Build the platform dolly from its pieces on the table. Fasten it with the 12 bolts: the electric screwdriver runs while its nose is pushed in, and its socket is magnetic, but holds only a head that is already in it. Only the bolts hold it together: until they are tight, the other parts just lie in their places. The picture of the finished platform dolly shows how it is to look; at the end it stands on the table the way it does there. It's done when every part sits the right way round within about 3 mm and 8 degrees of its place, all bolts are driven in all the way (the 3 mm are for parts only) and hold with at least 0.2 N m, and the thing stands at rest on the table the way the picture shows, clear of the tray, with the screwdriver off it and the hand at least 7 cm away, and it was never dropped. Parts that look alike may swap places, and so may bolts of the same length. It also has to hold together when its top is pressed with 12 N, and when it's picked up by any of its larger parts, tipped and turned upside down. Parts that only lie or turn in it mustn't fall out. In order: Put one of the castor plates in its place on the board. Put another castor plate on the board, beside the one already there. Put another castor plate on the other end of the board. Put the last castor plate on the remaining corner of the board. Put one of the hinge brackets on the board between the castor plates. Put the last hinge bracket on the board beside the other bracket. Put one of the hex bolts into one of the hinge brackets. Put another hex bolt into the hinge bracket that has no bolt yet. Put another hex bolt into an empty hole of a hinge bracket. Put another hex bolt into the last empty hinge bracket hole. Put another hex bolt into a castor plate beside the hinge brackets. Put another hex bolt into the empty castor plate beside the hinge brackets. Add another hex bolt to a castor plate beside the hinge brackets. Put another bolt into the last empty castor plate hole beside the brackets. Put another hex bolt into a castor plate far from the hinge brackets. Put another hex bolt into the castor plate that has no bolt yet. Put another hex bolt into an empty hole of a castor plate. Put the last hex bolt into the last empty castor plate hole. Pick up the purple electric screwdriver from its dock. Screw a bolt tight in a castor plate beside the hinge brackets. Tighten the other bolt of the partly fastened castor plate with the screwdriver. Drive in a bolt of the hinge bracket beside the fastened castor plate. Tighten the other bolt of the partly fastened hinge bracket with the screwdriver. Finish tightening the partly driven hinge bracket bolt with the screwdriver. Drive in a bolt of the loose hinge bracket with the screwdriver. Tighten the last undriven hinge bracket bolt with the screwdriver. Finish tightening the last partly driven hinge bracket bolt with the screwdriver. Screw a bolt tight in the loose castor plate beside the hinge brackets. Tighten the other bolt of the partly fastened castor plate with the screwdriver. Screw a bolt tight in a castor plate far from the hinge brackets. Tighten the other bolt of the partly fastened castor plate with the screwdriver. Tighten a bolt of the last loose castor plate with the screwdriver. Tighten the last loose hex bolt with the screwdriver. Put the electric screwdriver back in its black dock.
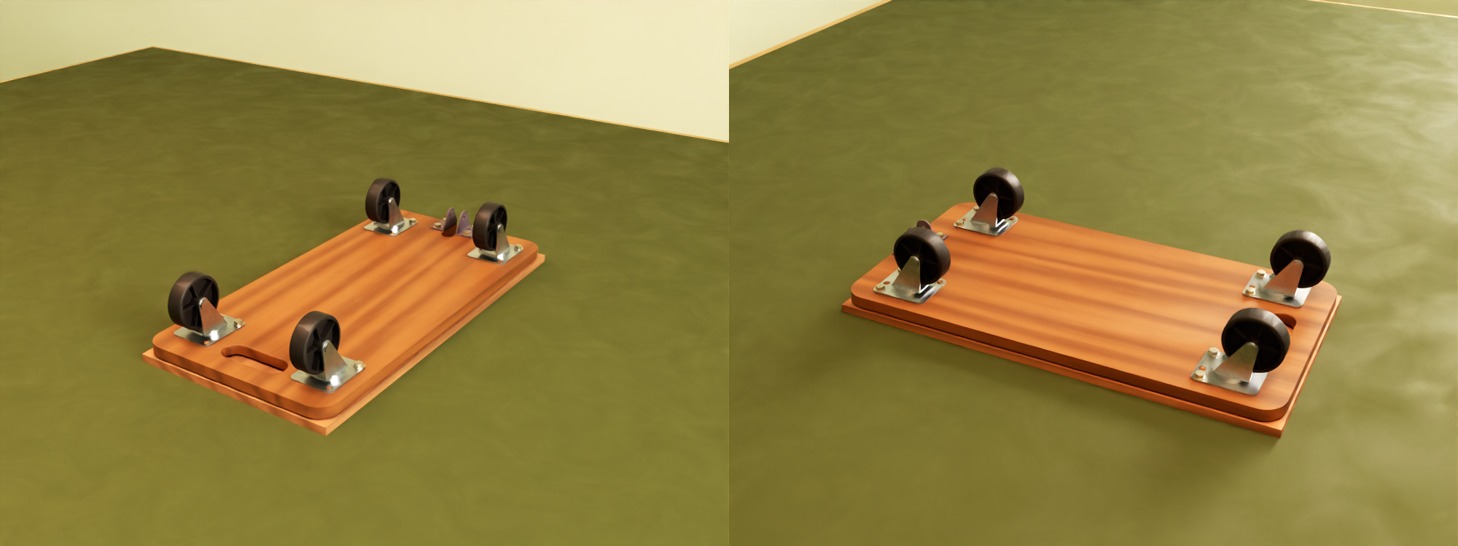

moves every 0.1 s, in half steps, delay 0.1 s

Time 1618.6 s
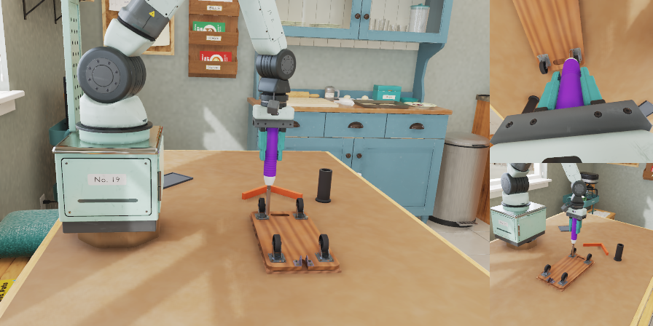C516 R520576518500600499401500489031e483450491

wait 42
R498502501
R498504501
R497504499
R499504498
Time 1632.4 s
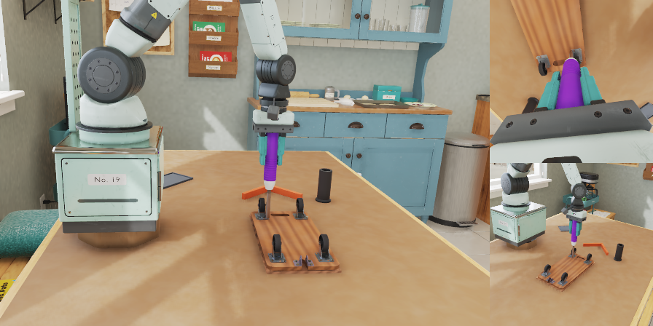C516 R520579518500600499401500489031e486451492

hold
hold
hold
hold
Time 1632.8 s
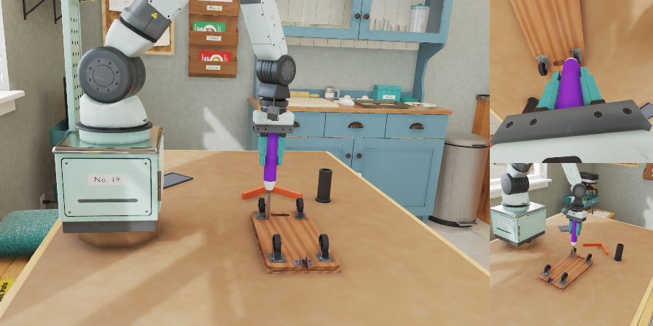C516 R520580518500600499401500489031e486451492

R500506500
hold
hold
hold
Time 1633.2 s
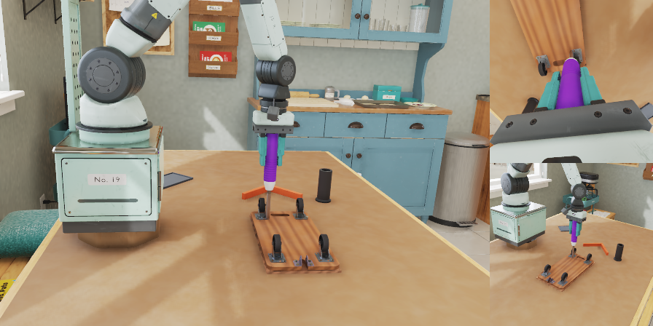C516 R520580518500600499401500489031e486452493

hold
hold
hold
hold
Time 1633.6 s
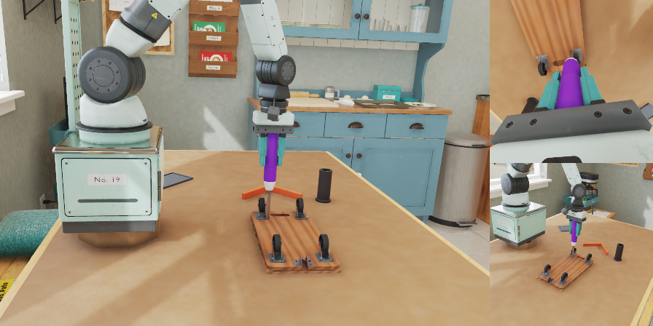C516 R520580518500600499401500489031e486452492

hold
hold
Re503502510
hold
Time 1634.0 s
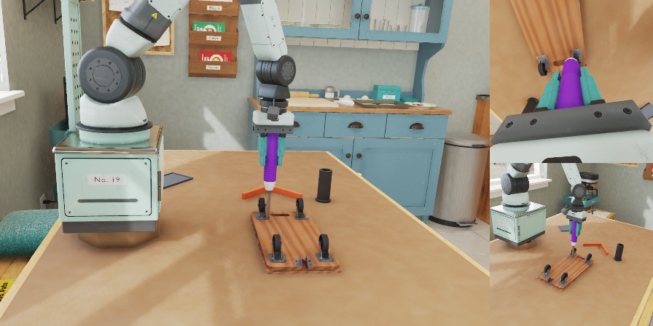C516 R520580518500600499401500489031e486451493

hold
hold
hold
hold
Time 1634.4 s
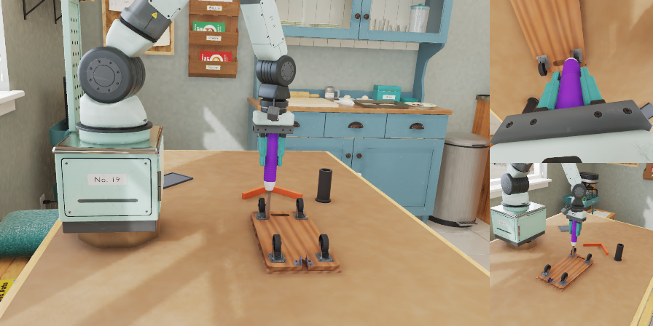C516 R520580518500600499401500489031e486451493

hold
hold
hold
hold
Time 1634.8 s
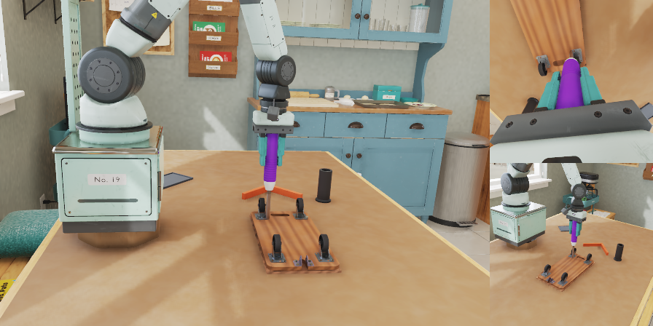C516 R520580518500600499401500489031e486451493

hold
hold
hold
R504504500500500504500
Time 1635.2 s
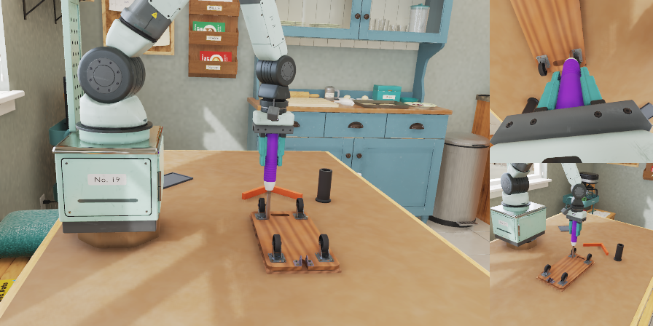C516 R520580518500600499401500489031e486451493

R517502498502500513500
R527500496503500521500
R531500494504500522500
R529504495504500522500
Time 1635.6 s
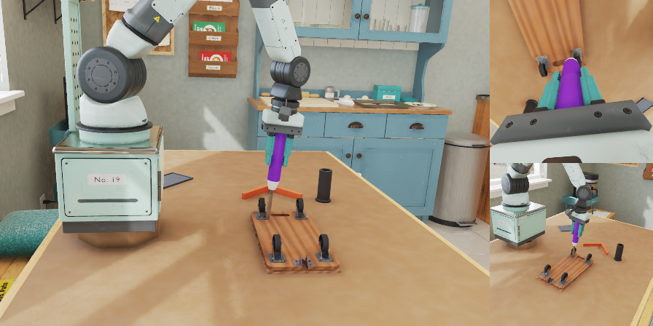C516 R525579517485599501402485489031e492457487

R529504495504500522500
R527506496504500518500
R527506496504500518500
R525506497503500516500
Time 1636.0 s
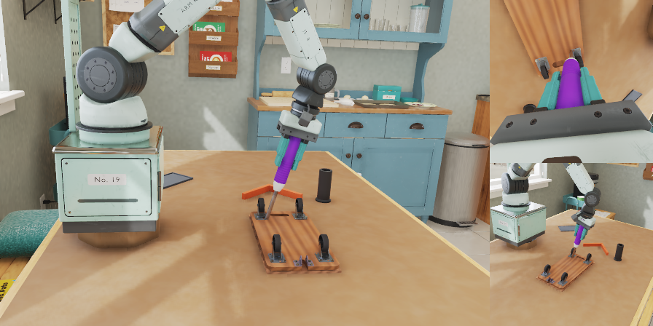C516 R530580517471596503405472489031e500466483

R523506498502500514500
R521504497502500514500
R519502498503500512500
R516498497503500510500
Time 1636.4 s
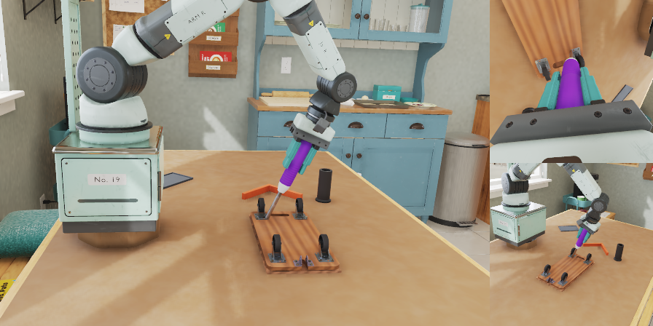C516 R534582516460592505409461488031e506473481

R511494499502500508500
R506494499501500506500
hold
hold
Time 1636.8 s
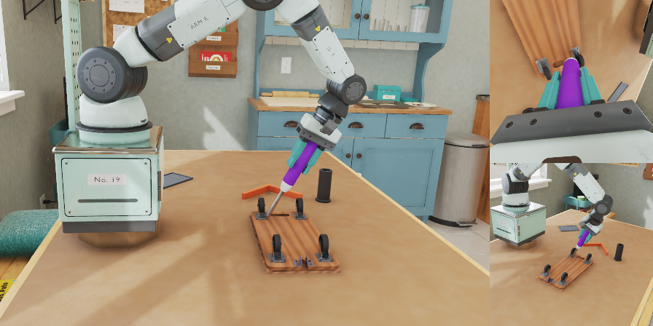C516 R536581516456590506410457487031e507476481

R500498500
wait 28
R501494502498500496500
R502490504498500492500
R501480506497500479500
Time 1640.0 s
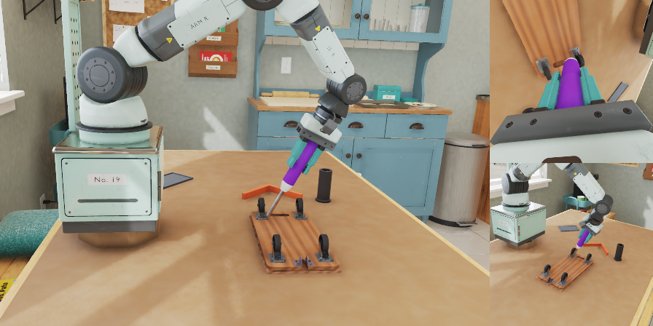C516 R536580516458591505409459488031e506474481

R501474511495500467500
R503472516493500459500
R508480516493500459500
R511488513494500465500
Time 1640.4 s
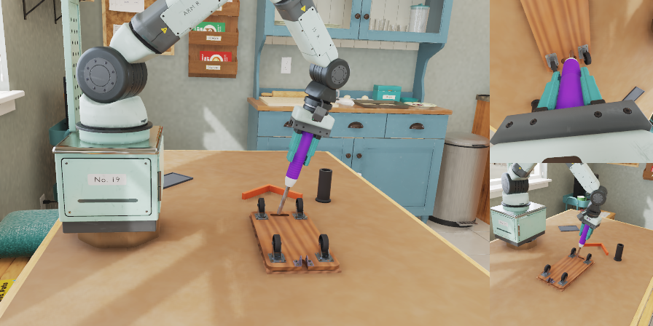C516 R537576518482598502402482489031e496461486

R514492511496500473500
R512498506497500484500
R507500501
R503502501
